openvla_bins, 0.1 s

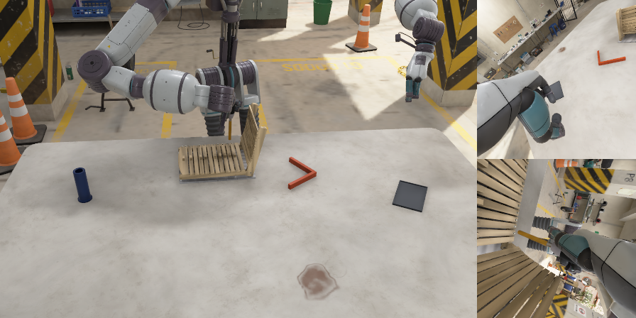R 25 -190 1745, 73 9 68, -63 -29 72, 0, tips 86 117 97, 31 56 100, 7 49 86. L 622 -219 1687, 0 84 54, 32 -51 80, 16, tips 24 -33 133, 26 -84 135, 9 -55 93. Base. Camera 966, 0 -84 -54

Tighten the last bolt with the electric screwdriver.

129 128 132 123 129 126 0 128 128 128 128 128 128 128 128 128 128 128 128 128 128 128 34 128 128 128 128 128 128 128 128 128 128 128 128
